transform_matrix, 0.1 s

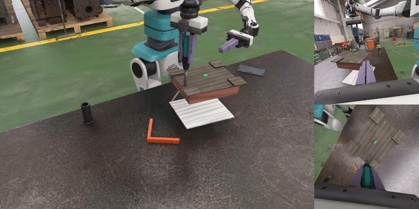R 473 -335 313, -1 1 -100, 99 17 0, 27. L 399 11 214, 0 -99 -14, -100 0 0, 2. Base. Camera 1111 -1067 802, -60 54 -59, 67 74 0
right matrix: -0.171 0.985 -0.006 0.473 0.985 0.171 0.008 -0.335 0.009 -0.004 -1.000 0.313; gripper: 0.027
left matrix: 0.001 -1.000 -0.003 0.399 -0.135 0.003 -0.991 0.011 0.991 0.001 -0.135 0.214; gripper: 0.002
base: 0.000 0.000 0.000

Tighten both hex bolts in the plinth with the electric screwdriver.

right matrix: -0.170 0.986 0.000 0.473 0.986 0.170 0.002 -0.336 0.002 0.000 -1.000 0.313; gripper: 0.000
left matrix: 0.001 -1.000 -0.003 0.399 -0.136 0.003 -0.991 0.011 0.991 0.001 -0.136 0.214; gripper: 0.000
